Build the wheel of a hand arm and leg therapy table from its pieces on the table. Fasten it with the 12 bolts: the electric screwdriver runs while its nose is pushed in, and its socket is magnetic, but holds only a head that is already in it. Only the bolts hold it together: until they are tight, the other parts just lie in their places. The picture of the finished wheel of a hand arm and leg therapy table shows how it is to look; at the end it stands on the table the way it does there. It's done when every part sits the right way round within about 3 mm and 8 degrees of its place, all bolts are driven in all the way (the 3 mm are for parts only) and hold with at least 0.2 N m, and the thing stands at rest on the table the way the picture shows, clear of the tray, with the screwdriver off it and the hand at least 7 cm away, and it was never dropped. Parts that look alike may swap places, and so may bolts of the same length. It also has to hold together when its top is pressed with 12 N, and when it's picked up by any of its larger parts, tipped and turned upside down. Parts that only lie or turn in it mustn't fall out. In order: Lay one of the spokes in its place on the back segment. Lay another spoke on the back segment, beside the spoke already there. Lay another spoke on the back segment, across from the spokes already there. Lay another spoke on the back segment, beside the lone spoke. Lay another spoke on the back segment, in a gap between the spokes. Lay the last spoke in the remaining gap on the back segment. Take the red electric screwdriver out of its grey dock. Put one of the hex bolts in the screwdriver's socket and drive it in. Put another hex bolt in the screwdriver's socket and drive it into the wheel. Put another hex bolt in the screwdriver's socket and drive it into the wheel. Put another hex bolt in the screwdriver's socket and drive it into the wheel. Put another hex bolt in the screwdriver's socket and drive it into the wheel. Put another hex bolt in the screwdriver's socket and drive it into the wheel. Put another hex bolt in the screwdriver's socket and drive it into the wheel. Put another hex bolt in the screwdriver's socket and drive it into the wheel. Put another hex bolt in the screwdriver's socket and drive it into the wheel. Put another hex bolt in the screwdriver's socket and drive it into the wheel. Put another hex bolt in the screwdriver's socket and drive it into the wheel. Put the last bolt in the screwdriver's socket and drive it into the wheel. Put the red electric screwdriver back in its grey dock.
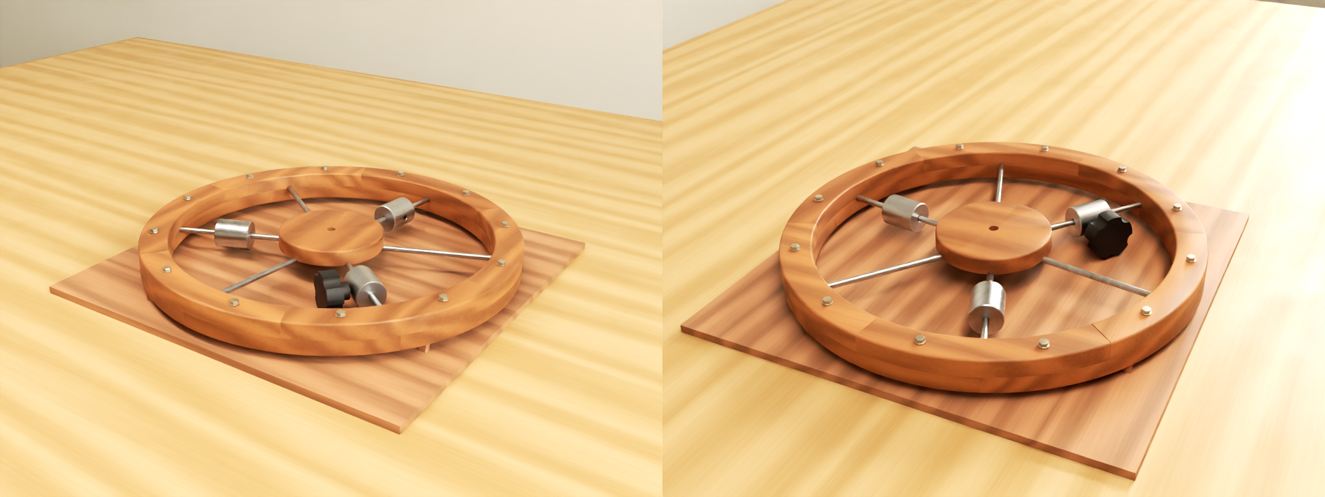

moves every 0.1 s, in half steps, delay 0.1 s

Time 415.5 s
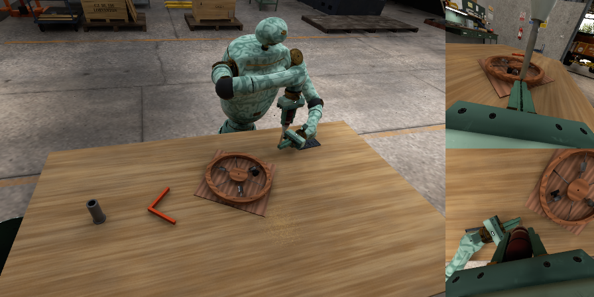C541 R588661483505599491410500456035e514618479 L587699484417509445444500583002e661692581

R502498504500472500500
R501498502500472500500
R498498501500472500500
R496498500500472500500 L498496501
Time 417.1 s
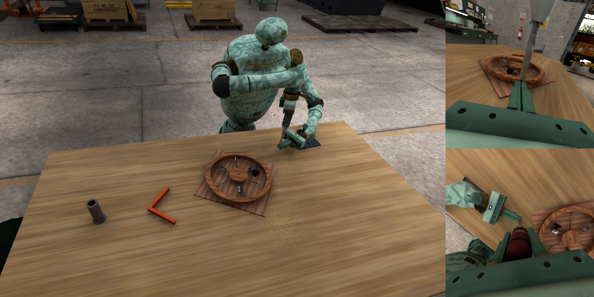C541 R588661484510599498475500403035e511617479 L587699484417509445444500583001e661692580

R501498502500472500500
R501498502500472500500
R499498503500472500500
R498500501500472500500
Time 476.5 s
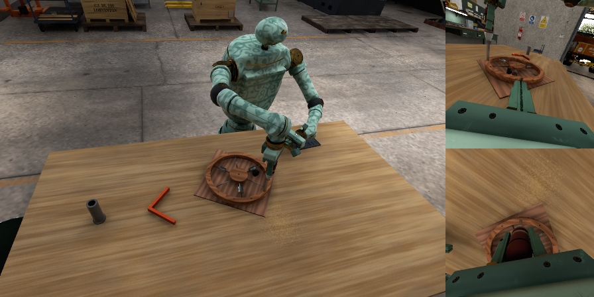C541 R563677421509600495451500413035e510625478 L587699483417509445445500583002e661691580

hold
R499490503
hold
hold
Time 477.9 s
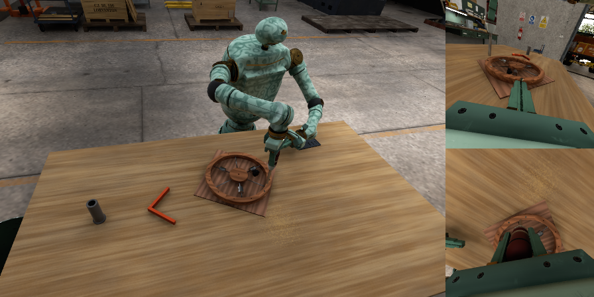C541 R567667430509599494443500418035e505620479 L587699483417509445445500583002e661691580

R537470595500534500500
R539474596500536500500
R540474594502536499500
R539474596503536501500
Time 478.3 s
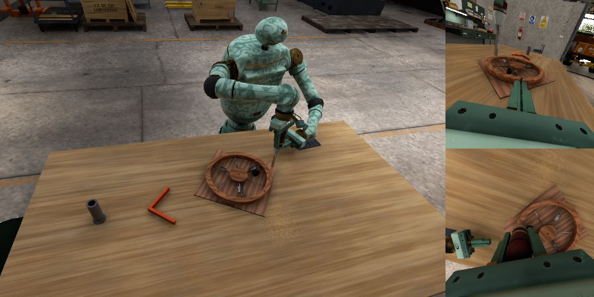C541 R575661450507599491424500435035e504617480 L587699483417509445445500583002e661691580

R537474602503536501500
R535480596502532499500
R531488587500528500500
R527496573500522500500
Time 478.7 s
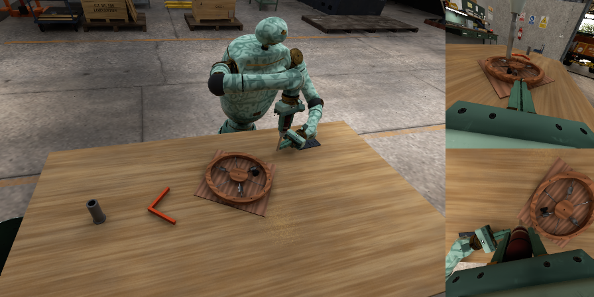C541 R582657469505599490411500454035e508615480 L587699483417509445445500583002e661691580

R527502558502514499500
R519508542502508499500
R510508526
R504504514
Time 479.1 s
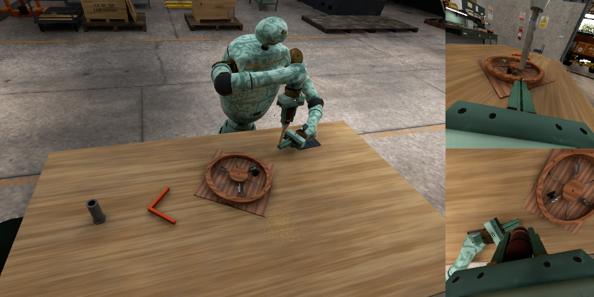C541 R587658482504599490406500465035e514615480 L587699483417509445445500583002e661691580

hold
hold
hold
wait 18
R500502500
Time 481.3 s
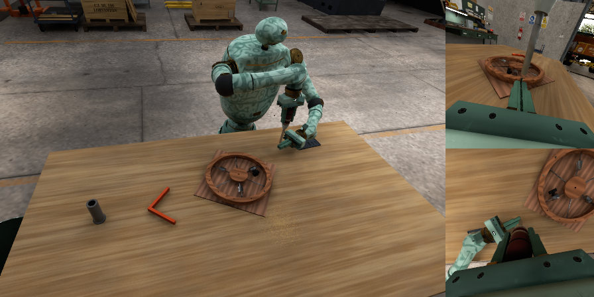C541 R588659483504599490406500465035e514615480 L587699483417509445445500583002e661691580

R500508500
R500508500
R501506502
R501504502
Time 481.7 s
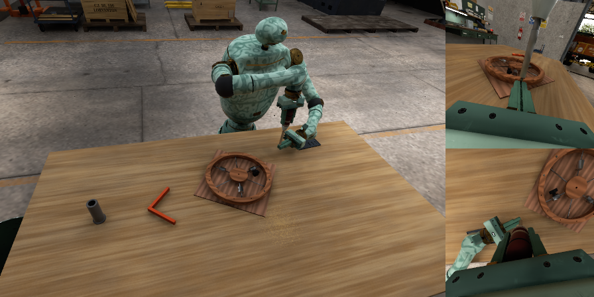C541 R588661483504599490406500465035e514616479 L587699483417509445445500583002e661691580

R499502503500498500500
R499500503500490500500
R501500502500480500500
R501498502500474500500
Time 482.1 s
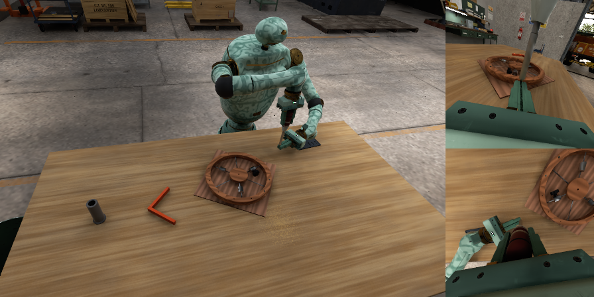C541 R588662483505599490409500458035e514617479 L587699483417509445445500583002e661691580

R501498502500472500500
R501498502500470500500
R501498502500470500500
R498498501500472500500
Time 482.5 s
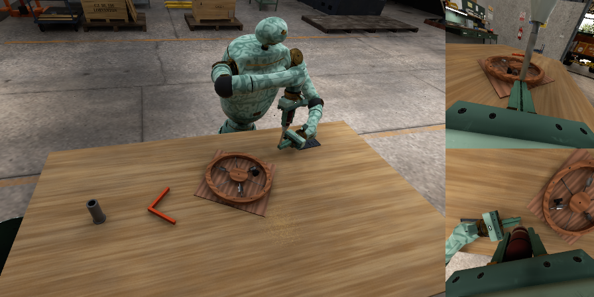C541 R588662483506599492421500439035e513616479 L587699483417509445445500583002e661691580

R496498500500472500500
R496498500500472500500
R498498501500472500500
R501498502498472501500
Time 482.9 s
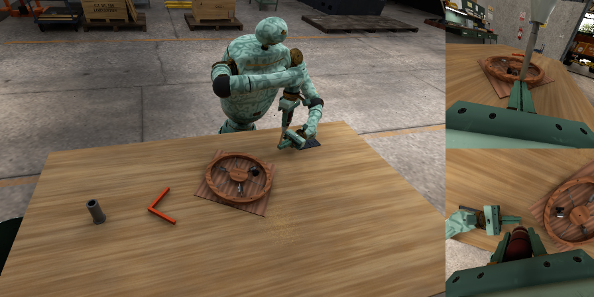C541 R588662483509599493434501425035e512616479 L587699483417509445445500583002e661691580

R501498502498474501500
R501498502500472500500
R501496502500472500500
R499496503498472501500
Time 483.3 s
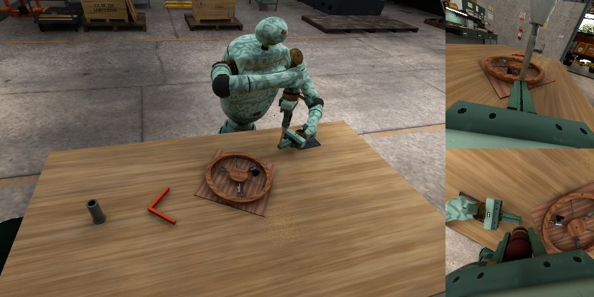C541 R588662483510599495451501413035e511616479 L587699483417509445445500583002e661691580

R499498503498472501500
R498498501500472500500
R498498501500472500500
R501500502500472500500
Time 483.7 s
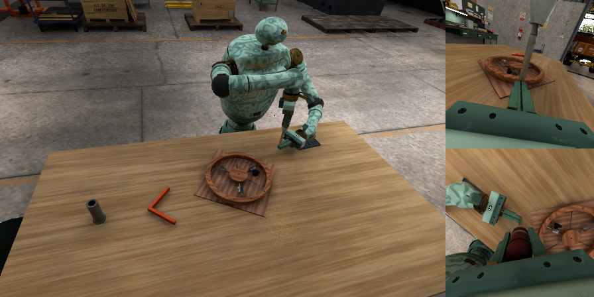C541 R588662483511599498471501404035e511616479 L587699483417509445445500583001e661691580

R501500502498472501500
R499498503498472501500
R498498501500472500500
R498498501500472500500
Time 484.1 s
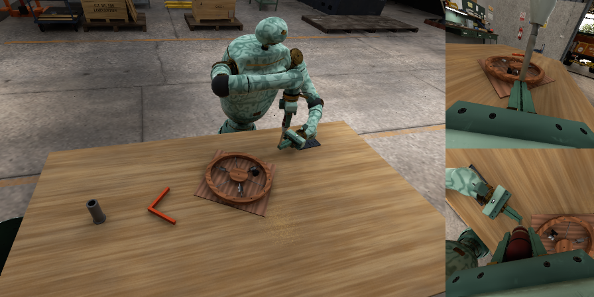C541 R588662483511599500495501400035e510616480 L587699483417509445445500583001e661691580

R501498502500472500500
R501500502498476501500
R499500503498482501500
R498500501500488500500
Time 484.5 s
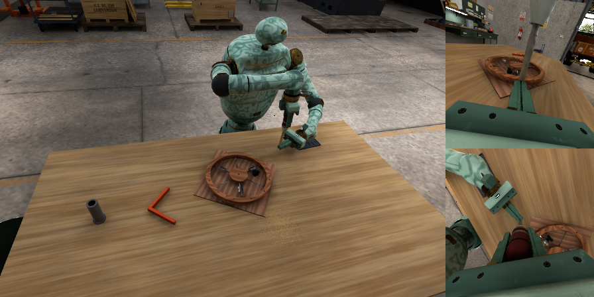C541 R588662483510599502511500401035e511615480 L587699483417509445445500583001e661691580

R498498501
hold
hold
hold
hold
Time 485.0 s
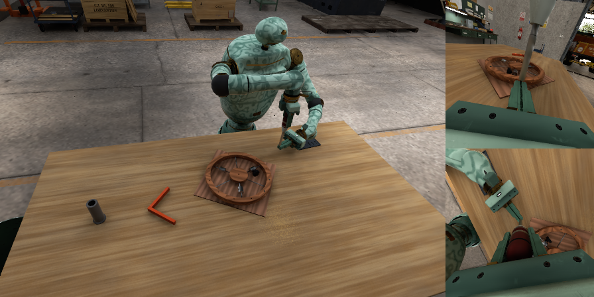C541 R588662483510599502515501401035e510615480 L587699483417509445445500583002e661691580

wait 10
L501498502500500500515
L501498502500500500508
hold
L498498501
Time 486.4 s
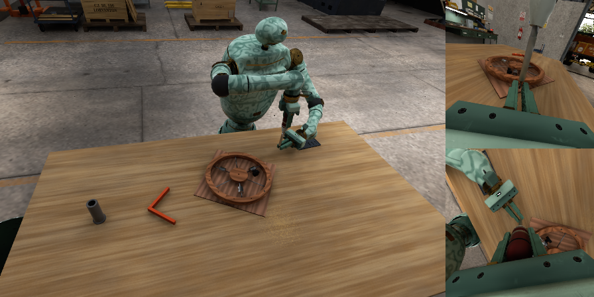C541 R588663483510599502515501401035e510615480 L587699483417509445445500583009e661691580

L502498504
R498496501 L508500507498500496500
R487496501499502498500 L517502514495502489500
R470496501499504498500 L526502519493504479500
R450496501500510500500 L529504524489508466500
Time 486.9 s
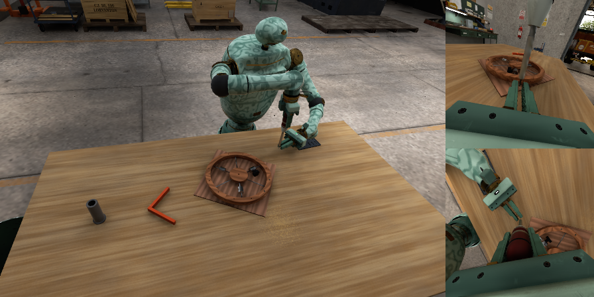C541 R586663483511599502514500401035e507616480 L590699485417513445446505584009e666688582

R426496501501518502500 L533506529485512452500
R410498499501524502500 L536508532483516444500
R401502499501530502500 L538510535482518442500
R398504498501536502500 L538510535482522442500
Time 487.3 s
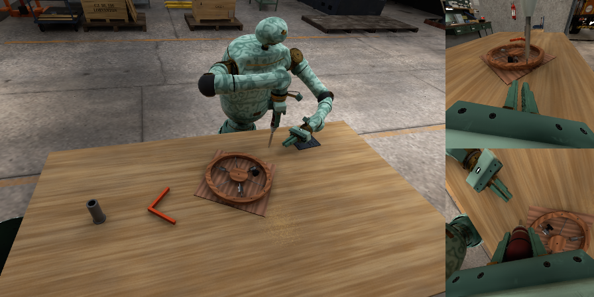C541 R572663483511599500502500400035e494617481 L596700491420533449457529586009e675678582

R400508497501536502500 L538510535485526443500
R400510497501536502500 L542510534487528442500
R399508495501536502500 L539510533490530443500
R401506495501536502500 L537508534490534445500
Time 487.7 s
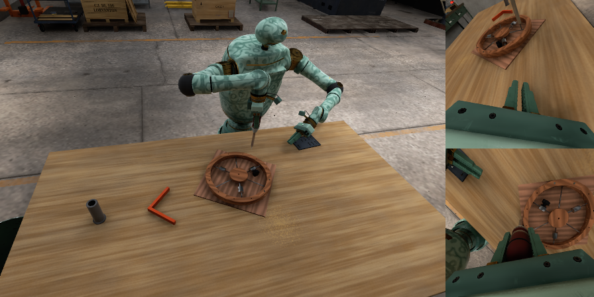C541 R551665482510599498476501403035e474622488 L605703498432559457491551585009e683663581

R406508497501534502500 L540508535493538446500
R420510497499526503500 L542506534497540449500
R435514497498518501500 L542506534499544450500
R452514496500510500500 L542506534502546451500
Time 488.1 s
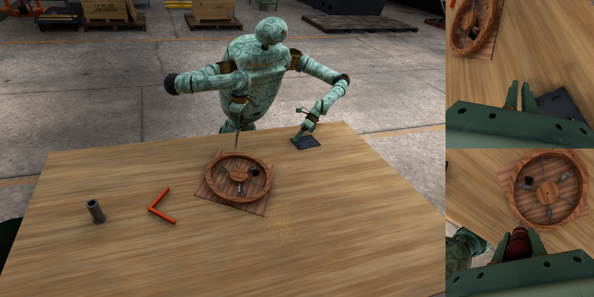C541 R529668480509599495452500412035e455630502 L615705506453583470540550577009e686647578

R470510496 L540506535503546454500
R484504499501502502500 L541506536507548457500
R494500501 L542506538511550457500
L541508536513548461500
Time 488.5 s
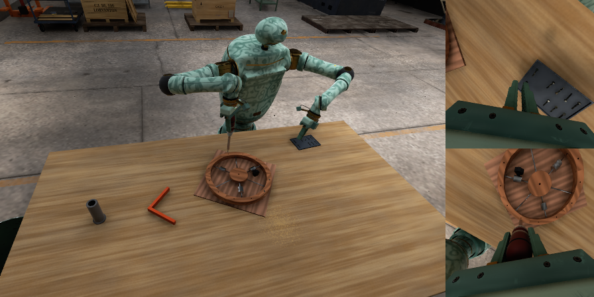C541 R524670480509600495449500414035e452632505 L623706513472595483573532560009e685638575

L536510532513544466500
L530516528511538471500
L518526520509526481500
L508528512506514489500
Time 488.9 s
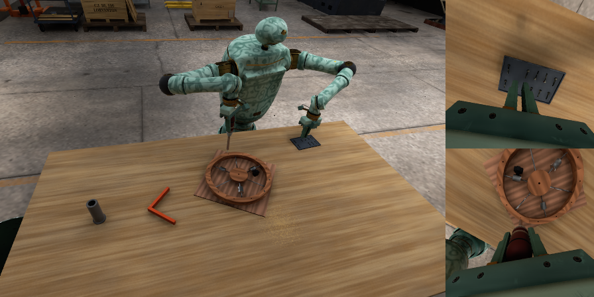C541 R523670479508600495449500414035e452632505 L632710520496600498595504532009e681630569

L503526507504506494500
L499516503
L500506500
hold
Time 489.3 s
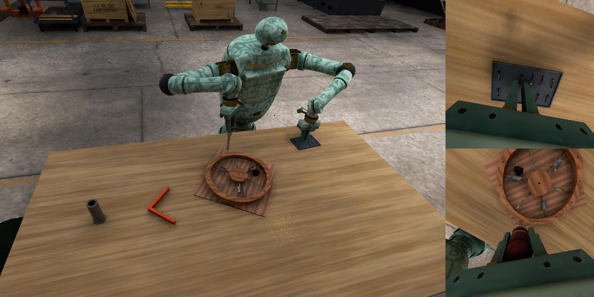C541 R523670479508600495449500414035e452632505 L633714521500600500596500528009e680631568

L499500503
hold
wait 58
R502498499
R506498495
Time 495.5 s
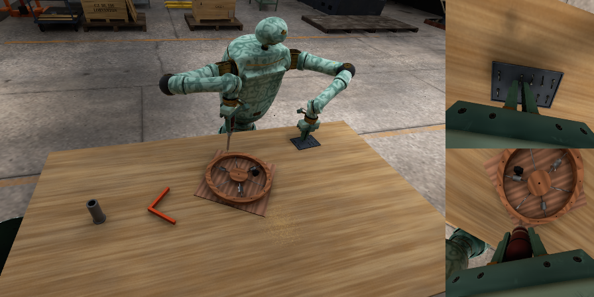C541 R523670479508600495449500414035e452632505 L633715521500600500596500528009e680631568

R506500495
R505502498
R503504501
R501502502
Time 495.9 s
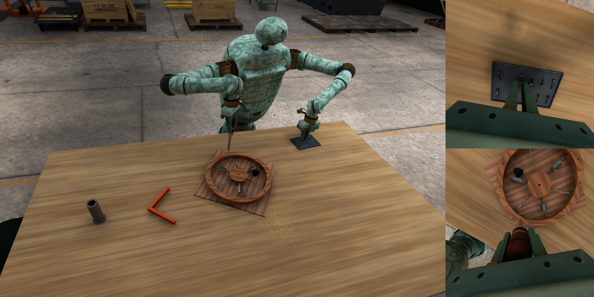C541 R525671478508600496449500414035e453631504 L633715521500600500596500528009e680631568

R499500503
R496500502
hold
R501498502
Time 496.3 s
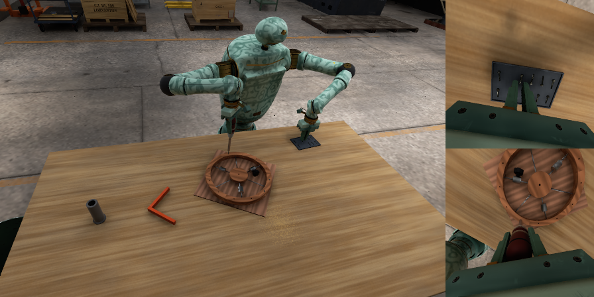C541 R525672478508600495449500414035e453632504 L633715521500600500596500528009e680631568

R502500504
R501502502
hold
hold
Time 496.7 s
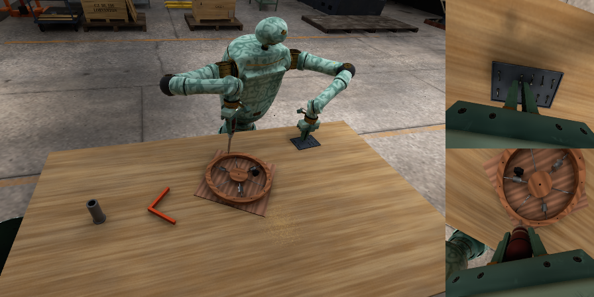C541 R525672479508600495449500414035e453632504 L633715521500600500596500528009e680631568

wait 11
R501500502 L501500502
R501506502 L501504502
R500510500 L501508502500498500500
R498512501 L501510502
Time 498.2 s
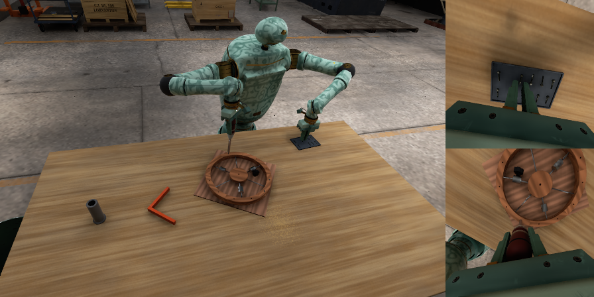C541 R525674478508600495449500414035e453632504 L633715521500600500596500528009e680632568

R498510501 L501510502
R501508502 L500508500
R501508502 L500506500
R504506500501500502500 L497506499
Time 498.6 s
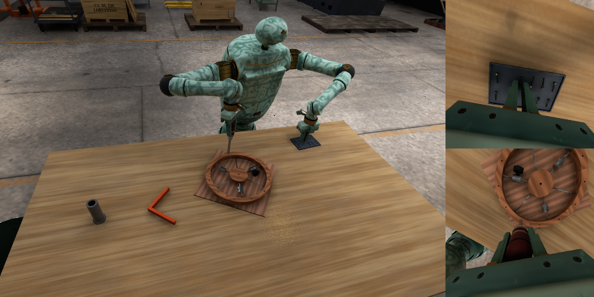C541 R525676479508600495449500414035e453632504 L633718521500600500596500529009e679633567

R504506500501500502500 L497504499500500500491
R503506503498500501500
R500504504497500497500
R497504503
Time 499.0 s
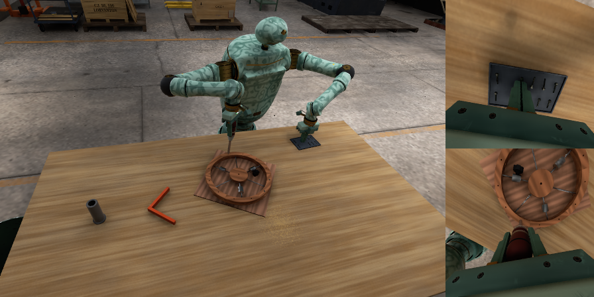C541 R525676479506600495449499414035e454632503 L633718521500600500596500529001e679633567

R494504501499500494500
R493504499
R495504498503500497500
R498504496504500498500
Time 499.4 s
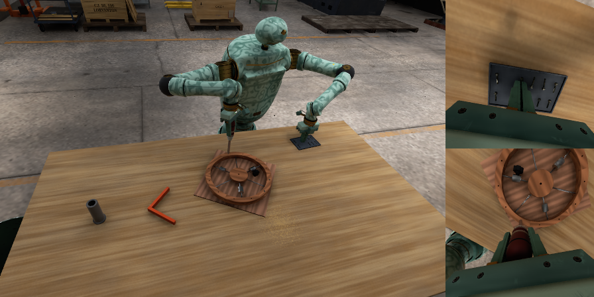C541 R524676479509599494449500414035e452633506 L633718521500600500596500529002e679633567

R502506495504500500500
R505506496503500503500
R506504499502500504500
R506504504497500503500
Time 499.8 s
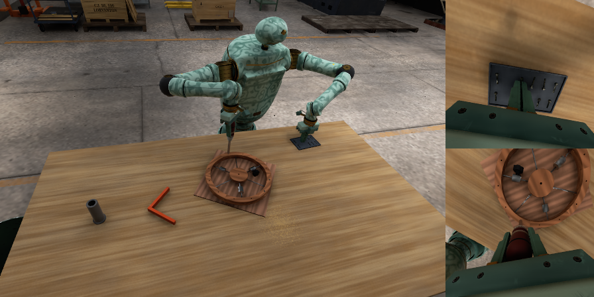C541 R525676478508600497449502414035e453632504 L633718521500600500596500529002e679633567

hold
R499504503498500496500
R496504502
hold
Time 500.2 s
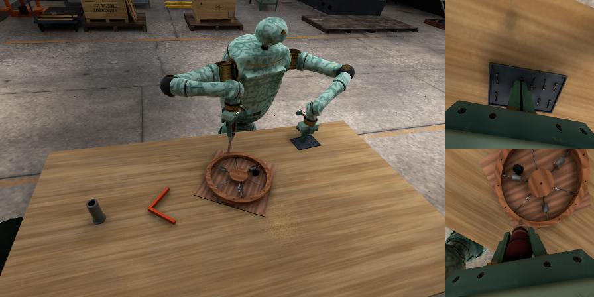C541 R525676479508600495449500414035e453633504 L633718521500600500596500529002e679633567

hold
hold
hold
hold
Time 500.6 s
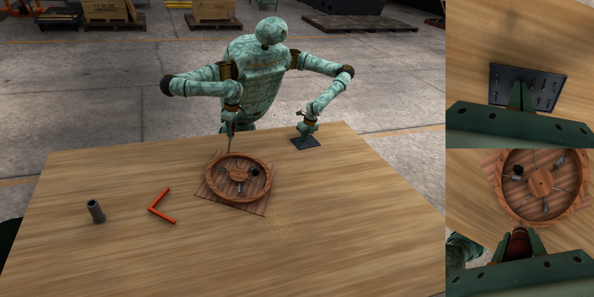C541 R525676479508600495449500414035e453633504 L633718521500600500596500529002e679633567

hold
hold
R500504500 L500498500
R500506500 L500490500
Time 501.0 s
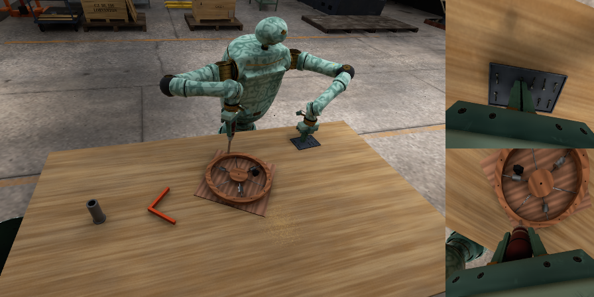C541 R525676479508600495449500414035e453633504 L633718521500600500596500529002e679633567

L497482497497496503500
R500506500 L490476493495488509500
L480476485495476518500
L465480476490466526500
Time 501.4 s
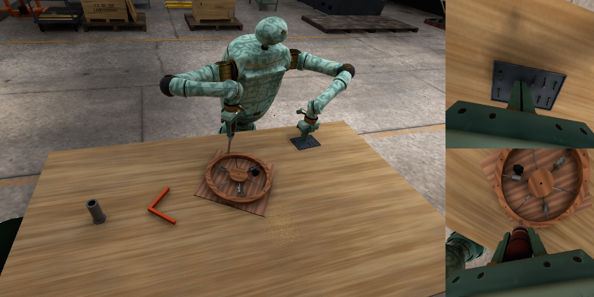C541 R525677479508600495449500414035e453633504 L632715520497600498594503533002e680632569

L457484469489458534500
L454488466489452538500
L454490462490450542500
L451488461492452545500
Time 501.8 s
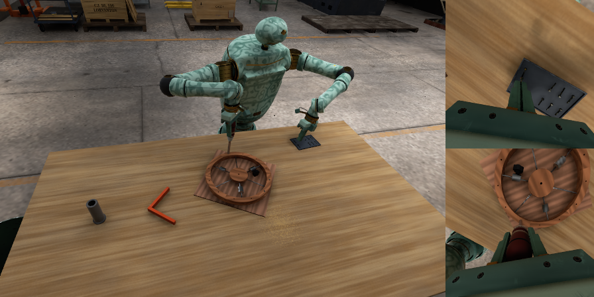C541 R525677478508600495449500414035e453633504 L623711514476596487577527558002e683639573

L451488461496452548500
L455486463498454549500
L455486463502456552500e500556520
L455486463504458553500
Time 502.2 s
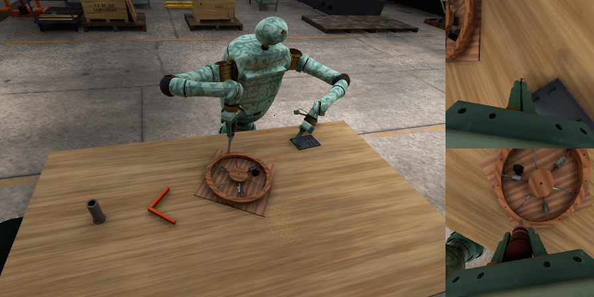C541 R525677478508600495449500414035e453633504 L612708504450581469532551580002e684654577

L454486462507462554500
L454484462509464558500
R498506501499500498500 L455484463511468559500
L457484464514472560500
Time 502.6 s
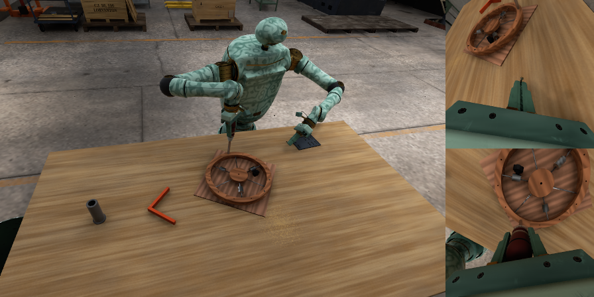C541 R525677478508600495449500414035e453633504 L602705496431558457487549586002e680668579

L460484465516474559500
L461484467517478561500
L462484469517482561500
L463484471517484556500
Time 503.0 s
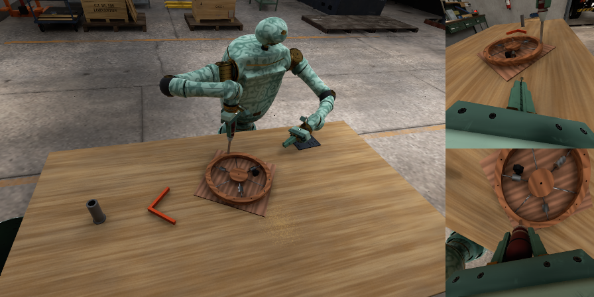C541 R525677479508600495449500414035e452633505 L593701489419530449455524586002e670683580

L469486475514488544500
L478490481510492531500
R501506502 L487496491505496520500
L494498496501498508500
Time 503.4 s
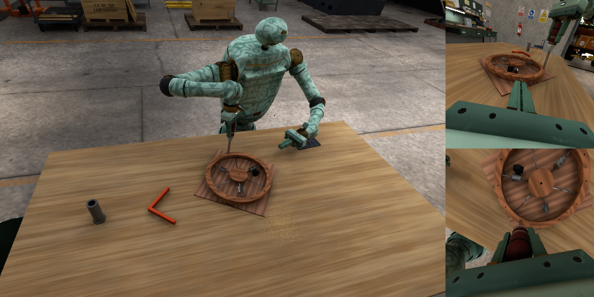C541 R525677479508600495449500414035e452633505 L588699484417512445445503584002e663690580

R500506500
hold
hold
R500506500
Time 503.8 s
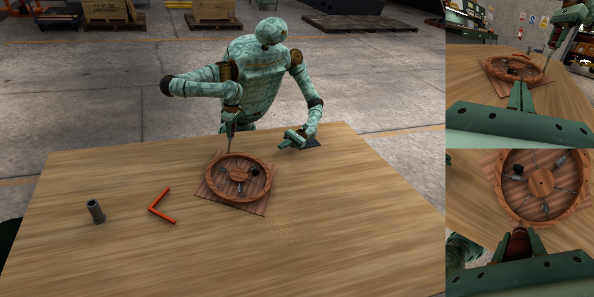C541 R525677479508600495449500414035e452633505 L587699483417509445444500583002e661692580

hold
hold
hold
hold
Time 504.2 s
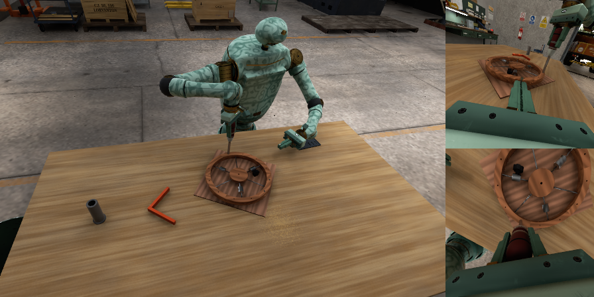C541 R525677479508600495449500414035e452633505 L587699483417509445444500583002e661692580

hold
hold
hold
hold
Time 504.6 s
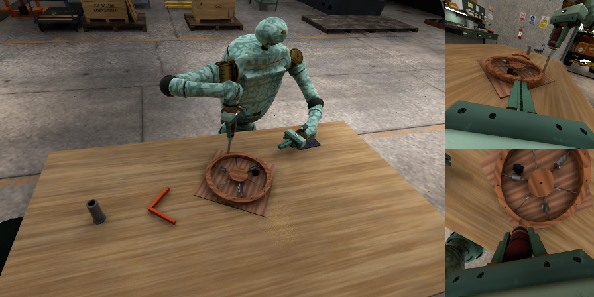C541 R525678479508600495449500414035e452633505 L587699483417509445444500583002e661692580

hold
hold
hold
hold
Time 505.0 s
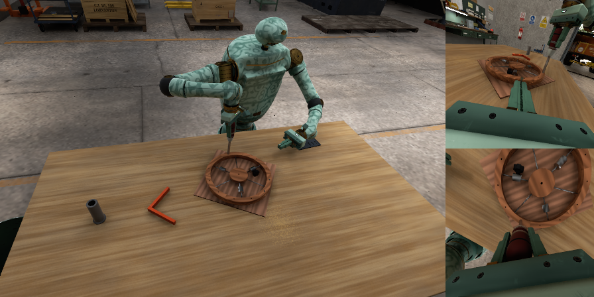C541 R525678479508600495449500414035e452633505 L587699483417509445444500583002e661692580

hold
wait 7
R500500500500498500500
R500494500500496500500
R500490500500496500500
